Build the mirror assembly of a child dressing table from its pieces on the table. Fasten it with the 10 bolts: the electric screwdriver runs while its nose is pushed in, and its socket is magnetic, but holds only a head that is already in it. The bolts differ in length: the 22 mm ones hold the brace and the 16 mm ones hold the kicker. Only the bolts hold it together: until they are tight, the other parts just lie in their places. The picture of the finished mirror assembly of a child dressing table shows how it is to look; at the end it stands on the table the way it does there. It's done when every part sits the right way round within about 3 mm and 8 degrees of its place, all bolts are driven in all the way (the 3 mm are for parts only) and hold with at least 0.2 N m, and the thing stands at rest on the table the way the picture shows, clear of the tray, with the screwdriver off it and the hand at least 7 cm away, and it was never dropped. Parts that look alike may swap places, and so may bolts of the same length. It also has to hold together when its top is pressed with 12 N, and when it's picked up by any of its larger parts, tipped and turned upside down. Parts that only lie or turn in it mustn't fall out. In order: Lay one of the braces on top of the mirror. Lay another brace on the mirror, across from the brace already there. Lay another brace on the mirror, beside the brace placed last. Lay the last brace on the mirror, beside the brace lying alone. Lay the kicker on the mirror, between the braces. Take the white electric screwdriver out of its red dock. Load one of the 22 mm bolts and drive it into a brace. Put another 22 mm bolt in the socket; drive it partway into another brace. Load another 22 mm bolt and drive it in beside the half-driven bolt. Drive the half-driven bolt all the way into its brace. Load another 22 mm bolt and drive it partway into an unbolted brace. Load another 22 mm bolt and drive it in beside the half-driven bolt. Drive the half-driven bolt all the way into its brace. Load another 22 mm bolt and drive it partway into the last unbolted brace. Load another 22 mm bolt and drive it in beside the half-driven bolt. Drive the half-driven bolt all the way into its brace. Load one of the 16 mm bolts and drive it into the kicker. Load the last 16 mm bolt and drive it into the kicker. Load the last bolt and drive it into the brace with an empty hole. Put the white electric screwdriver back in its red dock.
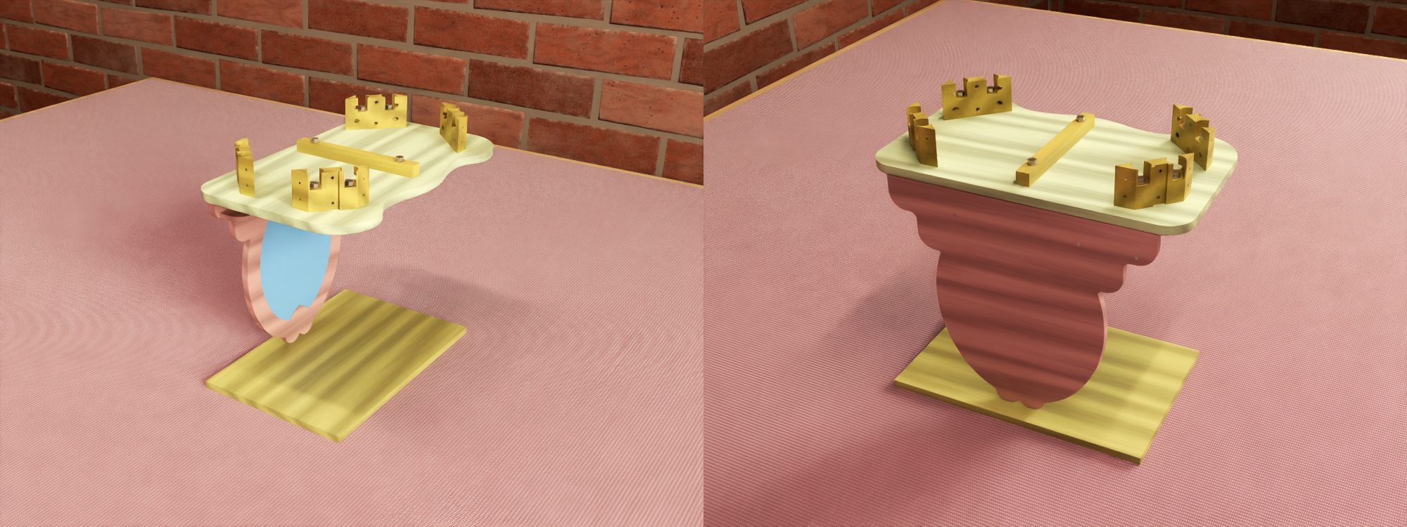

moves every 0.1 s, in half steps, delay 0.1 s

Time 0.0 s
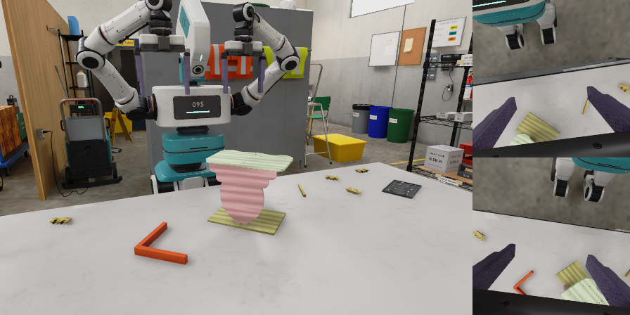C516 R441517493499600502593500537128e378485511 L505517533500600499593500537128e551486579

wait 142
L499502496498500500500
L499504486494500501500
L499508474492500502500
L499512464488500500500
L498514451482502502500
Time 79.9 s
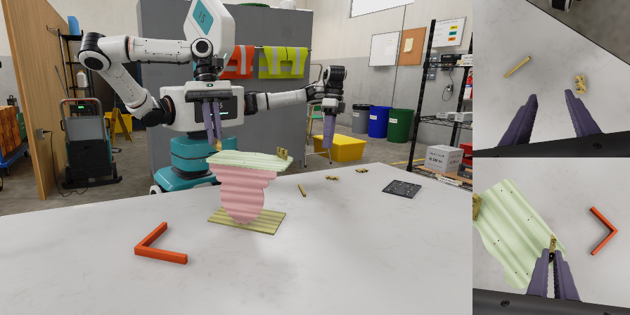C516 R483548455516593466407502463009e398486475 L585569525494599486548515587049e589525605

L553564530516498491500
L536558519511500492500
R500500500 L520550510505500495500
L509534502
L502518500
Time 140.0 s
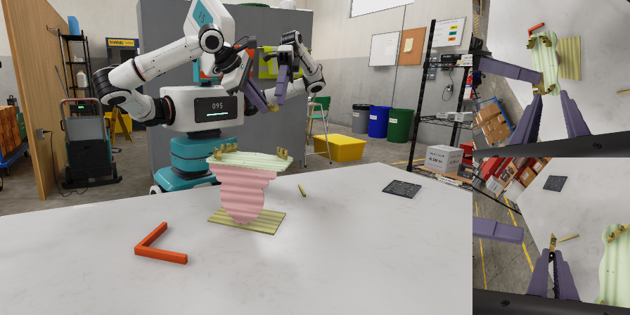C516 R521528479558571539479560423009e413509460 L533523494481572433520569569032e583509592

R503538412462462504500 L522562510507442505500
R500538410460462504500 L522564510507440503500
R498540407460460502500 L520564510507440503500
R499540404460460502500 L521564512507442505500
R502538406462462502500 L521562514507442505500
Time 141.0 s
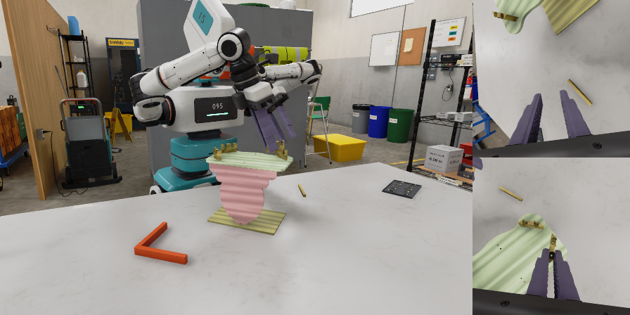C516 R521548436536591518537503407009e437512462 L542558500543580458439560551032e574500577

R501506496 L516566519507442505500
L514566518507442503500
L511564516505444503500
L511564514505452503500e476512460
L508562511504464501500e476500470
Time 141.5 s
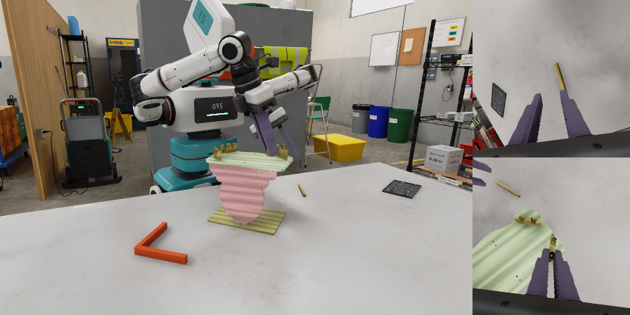C516 R521549435536592517538502408009e437512462 L546576505554584491418555515032e567505561

L502552508502480502500
L499542504500492502500
L500524502
L500510500
L500502500500500500500
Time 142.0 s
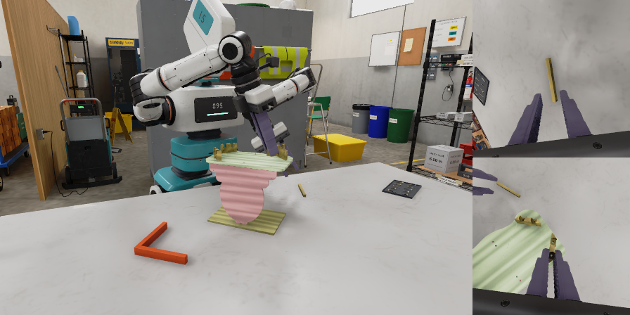C516 R522549435536592517538502408009e437512462 L547587506554584500416554504032e564507555

hold
hold
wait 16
R498506500
R498514500
R498522498500502500500
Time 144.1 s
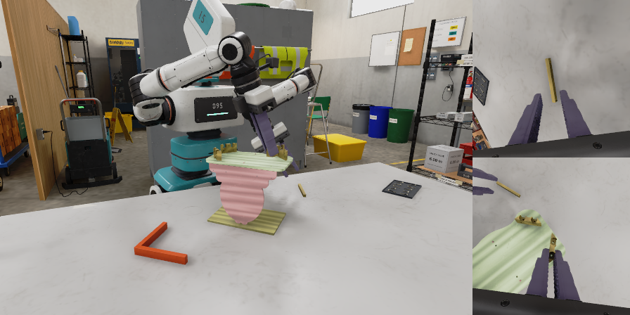C516 R521550435536592517538502408009e436513461 L547587506554584500416554504032e564508555

R498528498
R498524500
R498514500
R500508500
R500506500
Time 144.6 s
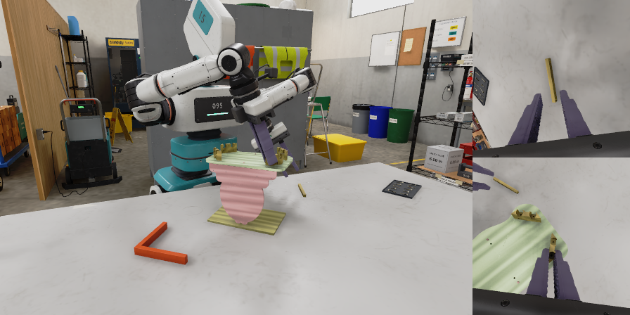C516 R521555435536592517537502407009e434515460 L547587506554584500416554504032e564508555

R500506500
R500506500
hold
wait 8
R500506498502500500514
R500506498502500500513
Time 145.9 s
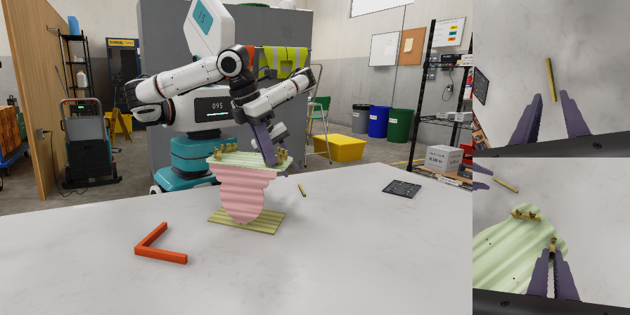C516 R521556435536592517537502407009e434516460 L547587506554584500416554504032e564508555

R500506498500500502500
hold
hold
hold
R500498502
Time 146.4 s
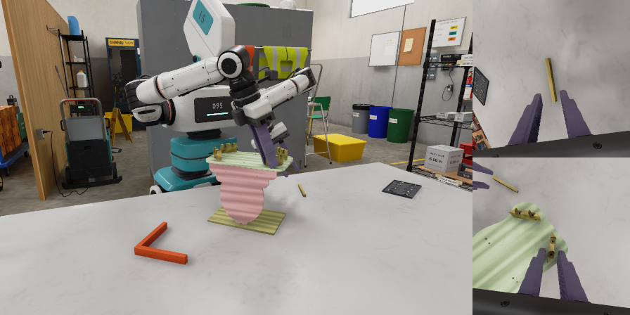C516 R521557435536592517537503407022e434516460 L547587506554584500416554504032e564508555

R500490502
R500482500
R500472498
R500462498
R498456498
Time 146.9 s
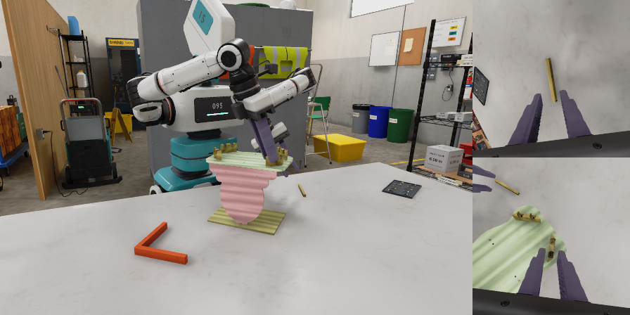C516 R521552435536592517537503407022e435514460 L547587506554584500416554504032e564508555

R496458499
R496470499
R498482500
hold
hold
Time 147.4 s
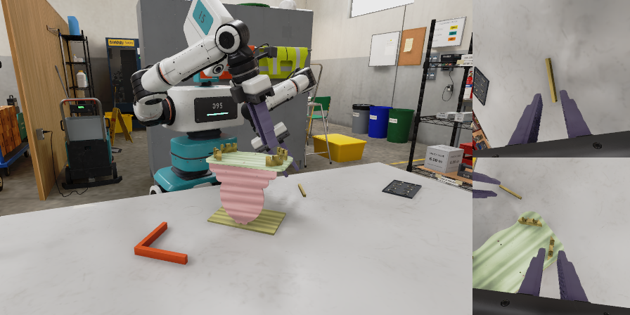C516 R520543435536592517538503407022e438510463 L547587506554584500416554504032e564508555

R500500498
hold
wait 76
L500500498
L502502498500500502500
L505506493500500508500
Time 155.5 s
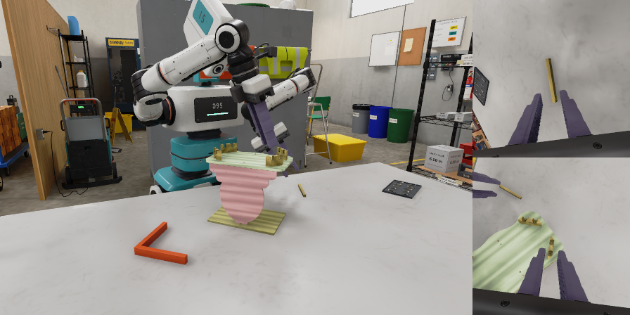C516 R520543435536592517538503407022e438510463 L547587506554584500416554504032e564508555

L510510488499500516500
L513516483500500522500
L516520480502500528500
L516522478500498533500
L516520478500498533500
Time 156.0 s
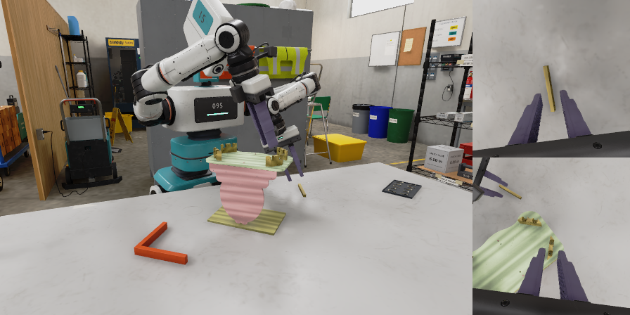C516 R520543435536592517538503407022e438510463 L550591502536593500407536504032e570512560

L516520478500500533500
L516520476498500533500
L516520478500500531500
L513518483501500526500
L510522488500500518500
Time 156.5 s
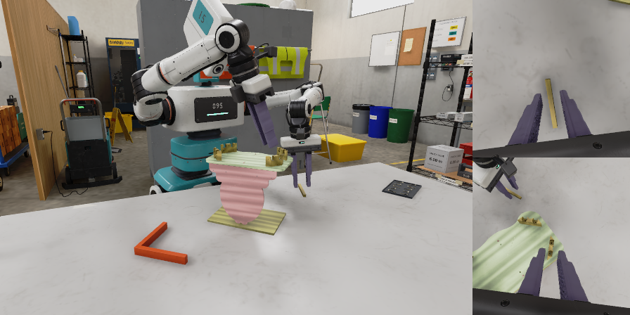C516 R520543435536592517538503407022e438510463 L555596496507600501400507503032e576521566

L507526495498500509500
L504524497499500504500
L500518498
L500510498
L500504500
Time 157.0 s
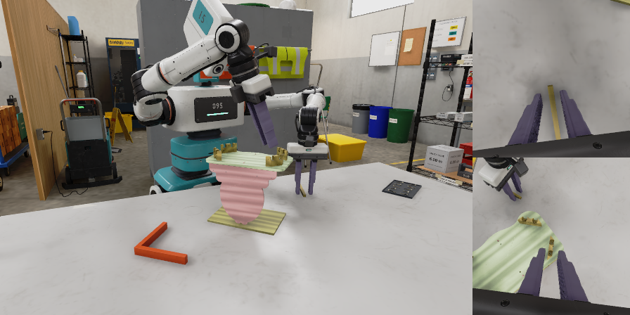C516 R520543435536592517538503407022e438510463 L556602495499600501400499503032e578526566

hold
L500502502500500500467
L500500500
hold
hold
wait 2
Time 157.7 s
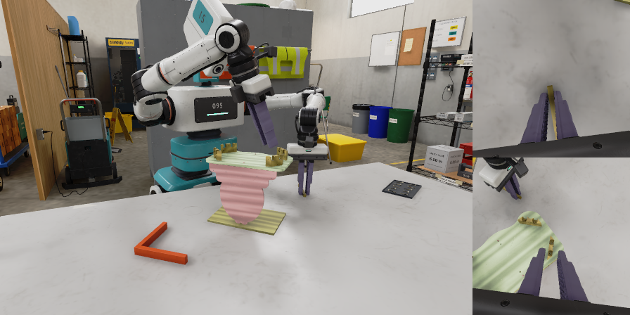C516 R520543435536592517538503407022e438510463 L556602495499600501400499503008e578526566

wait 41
R500500500500500500504
R498498502500502500500 L500498500
R497496507502504500500 L500492500
R496488519511512502500 L498474500500502498500
R495476538521524504500e488486502 L498454500498508498500
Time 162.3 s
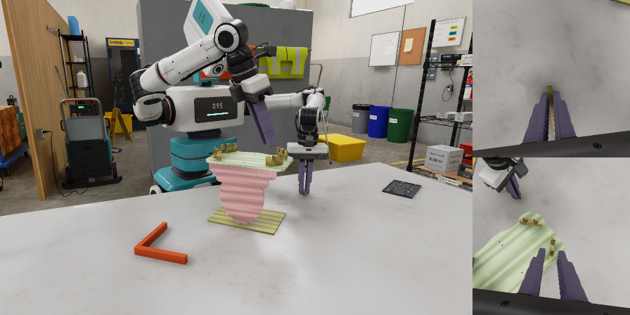C516 R519543436536592518535504406026e437510463 L556600495499600501400499504009e578526566

R493464555527534505500 L491440498491522498500
R491456565534540506500 L481434498485536495500
R492454571538544505500 L475436497480546494500
R492454571538546507500 L473442497478552494500
R492454571538546507500 L473444497478554494500e511478536
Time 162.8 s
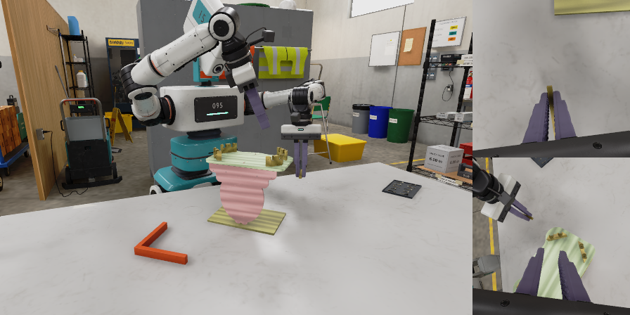C516 R517532452540586530500534406026e431506462 L552584494502599487406507533009e579519571

R492454571540544506500 L473444497478556492500
R489454569540544506500 L469442498478556492500
R493452565538546507500 L467444496476556495500
R493450565538544507500e454486505 L467444498476556495500
R494452564538542505500 L469444498478556494500
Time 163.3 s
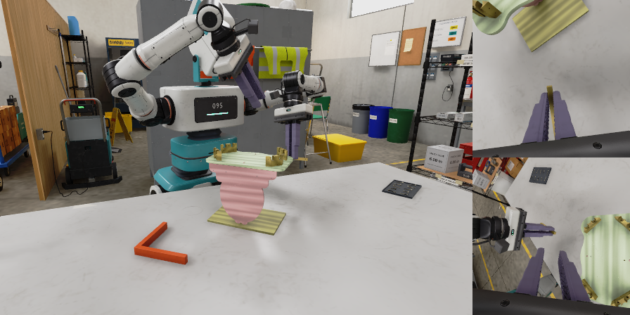C516 R515519470550576540460562432026e420504462 L544568494497594465437525573009e582515581

R496462552529534504500 L467442498478556492500
R495472536521526504500 L465442501476556493500
R498484519513514504500 L468442502476556493500
R499494506506504501500 L467442500478556494500
R500500500 L467444498478556494500
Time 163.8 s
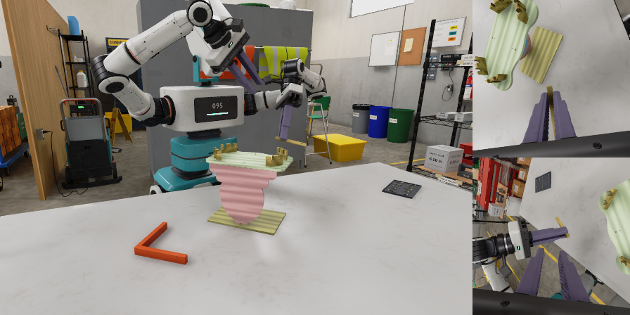C516 R513511481558570542444572458026e411502463 L535552494481585451484547587009e585516588

L465444501476556493500e501504506
R500500500500500500500 L464442503476556493500
L464440503476556493500
L464444505476556493500
R502502500 L465446507478556492500
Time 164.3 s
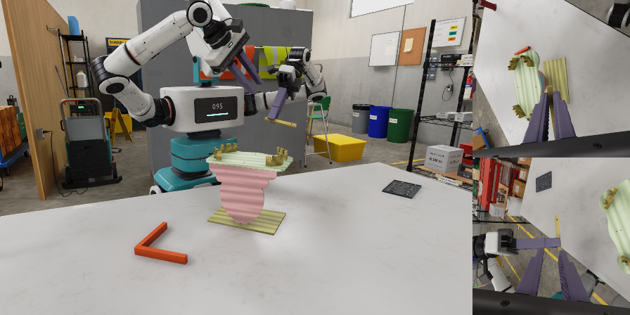C516 R513511481558569543444572459026e411502463 L526537495459576449532564570009e585518588

R505506503 L469450506480550494500
R507512507 L475458505483542495500
R515520511 L484472503487528496500
R522528516 L492486502494514499500
R524530518
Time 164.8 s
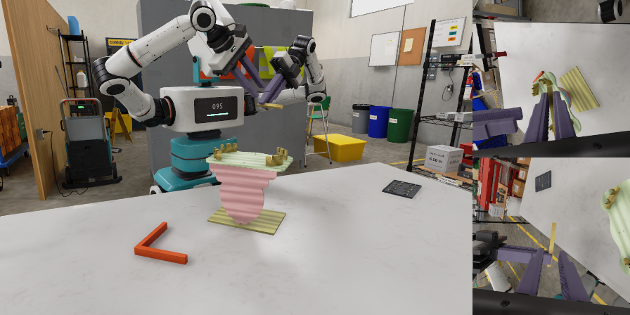C516 R516515482558570543444572459026e412503463 L520526496445571456557570543009e583519581

R522526516
R515518511
R507508505 L500500500
hold
R500500500
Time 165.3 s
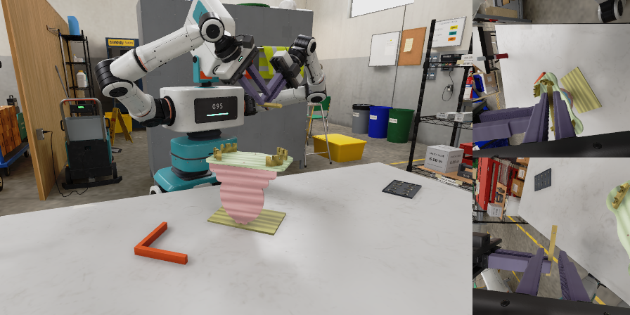C516 R520520486558570543444572459026e414504462 L519525496444571456557571542009e583519581

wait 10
R500502502
R505508505500498500500
R510514508
R512518510500496498500
R513520512
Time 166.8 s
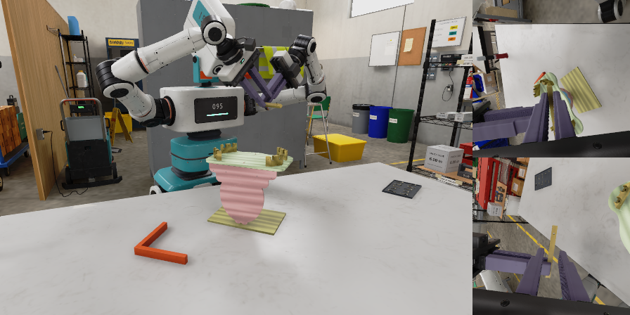C516 R521522487558569543444572458026e415505462 L520525496444571456557571542009e583519581

R512516510
R507510507
R503506504
hold
hold
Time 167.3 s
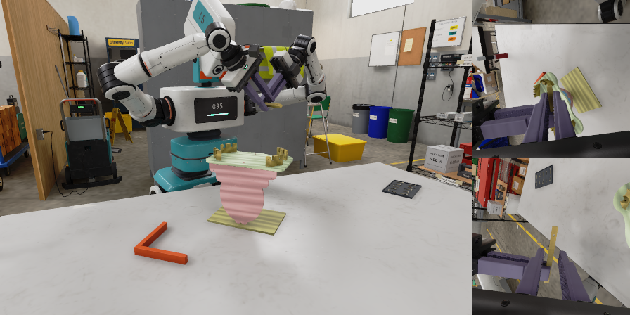C516 R523525489557569544445572458026e416506461 L519525496444571456557571542009e583519581

R500500500500500500474
hold
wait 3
R500500498
hold
hold
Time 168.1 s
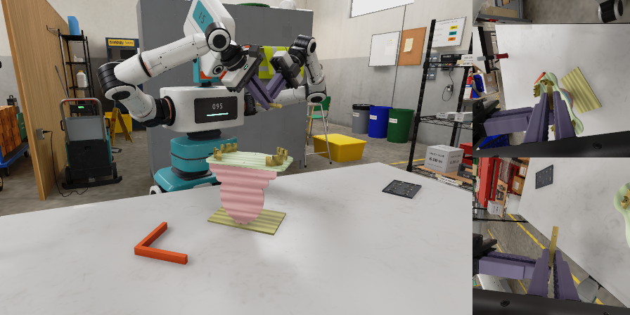C516 R524525489558569544446572458009e416506461 L519525496444571456557571542009e583519581

hold
hold
hold
hold
hold
L500500502500500498516
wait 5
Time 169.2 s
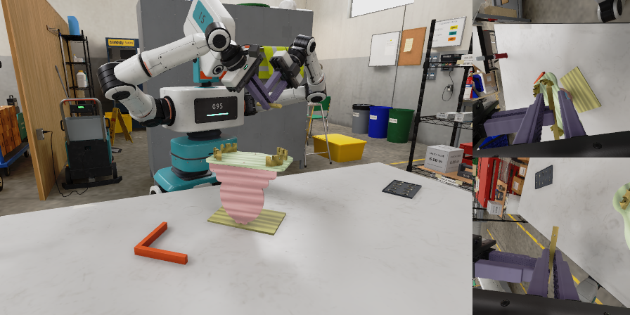C516 R523525488557569544445572458009e416506461 L519525496445571456558570542025e583519581

hold
L502498500
L504494501
L512482508
R500502498498502502500 L524472516
R496508489498510509500 L532470518503494504500
R491514477499518515500 L536472517505484507500e506488531
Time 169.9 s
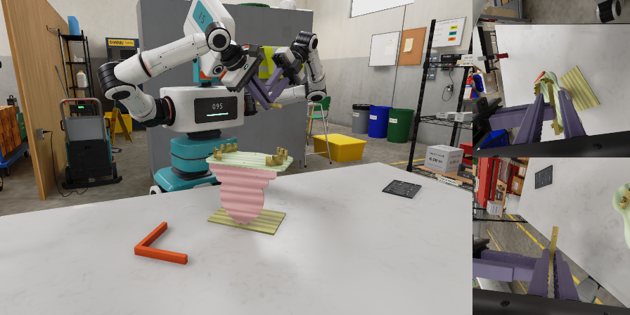C516 R523525488557570543445572458009e416506461 L522522498445571456558570542025e583518582

R484524462496530523500e492470512 L541484512508470511500
R479532447494540532500 L544496506511458514500
R476536444495546536500 L547508501514448520500
R476538440495548538500 L548512496515444522500
R476536440493548538500 L548514496514444520500
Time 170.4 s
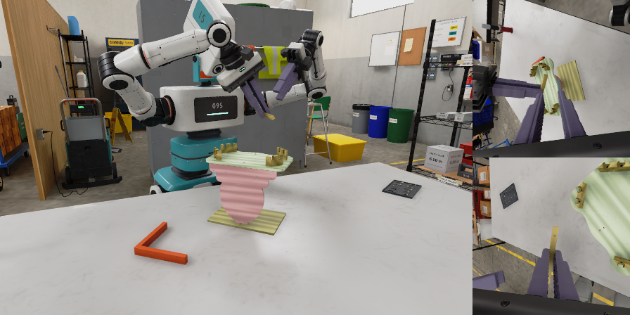C516 R519532477549584525419554477009e416499464 L533519501452569446532571563025e586516593

R474534442494548540500 L547514499514444520500
R472536442494548540500 L547514499515444522500
R472538442493546538500 L547514499515444522500
R473538446495544536500 L547514501514444520500
R472536453494540532500 L548514505514444520500
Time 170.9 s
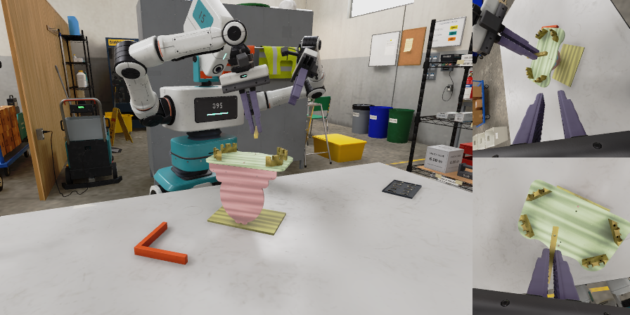C516 R512542461521598504403520517009e426492469 L546523500471569434479563575025e587516604

R479534465495530524500 L550514506515444522500e496484519
R488528480497518515500 L550514504515444522500
R494520489498508509500 L548514505515444522500
R499510496 L548516505516444521500
R502504500500500500500 L548516505516444519500
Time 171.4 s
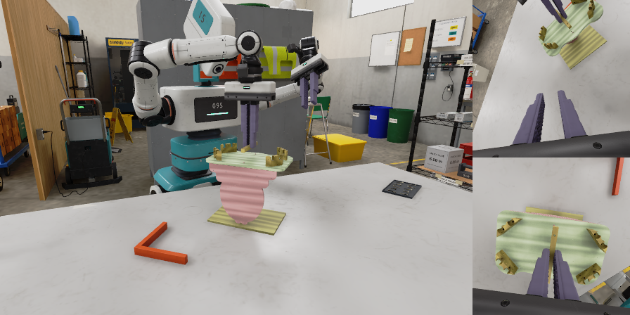C516 R507550453501600498408502539009e434492471 L559526502492575434431544558025e586513608

L548516505514444520500
R500500500 L548516505514442520500
L546516507514442520500
L545514509515444522500e490478482
L545514511515444522500
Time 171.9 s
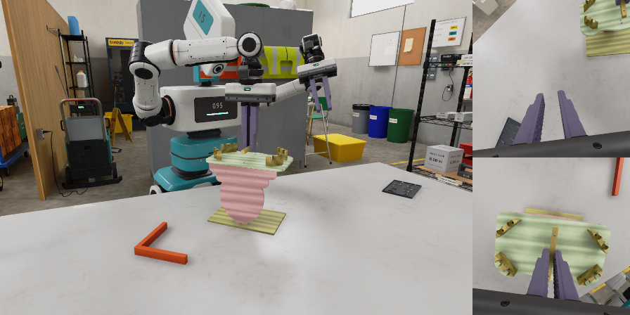C516 R507551453501600498408501539009e434493471 L572531503510584446404522516025e585509603

L547514509514444520500
L544516507516446519500
L538514509514450518500
L530510508511458514500
L518506507506474509500
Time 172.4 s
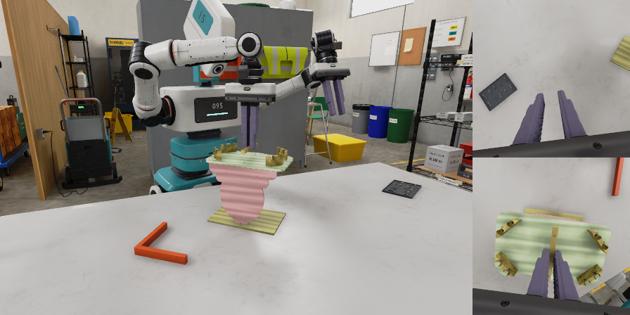C516 R507551453501600498408502539009e434493471 L583534505515593465405503468025e582505596

L507504503503488504500
L504502501
hold
hold
hold
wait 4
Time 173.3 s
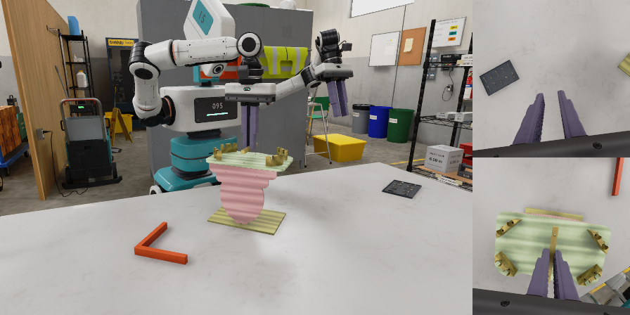C516 R507551453501600498408502539009e434493471 L586535506515594470410500456025e582504594

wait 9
R500504500
R500510498
R500518498502500500500
R500520500
R500520500e498502500
R500514500
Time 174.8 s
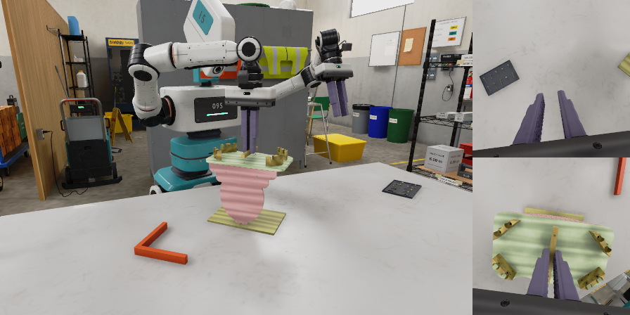C516 R507554453501600498408501539009e434494470 L586535506515594470410500456025e582504594

R500508500
hold
hold
hold
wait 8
R502500502502500500500
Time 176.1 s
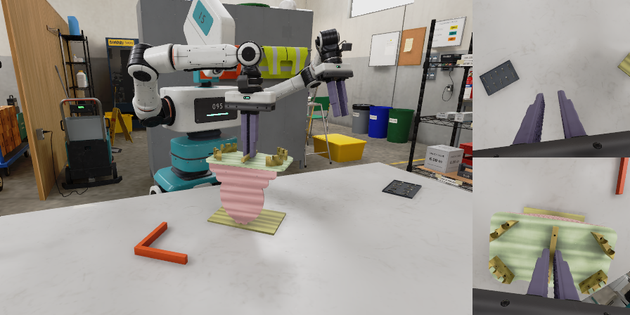C516 R507556453501600498408501539009e434494470 L586535506515594470410500456025e581504594

R502502502
R500504500
R498504498
R498506498
hold
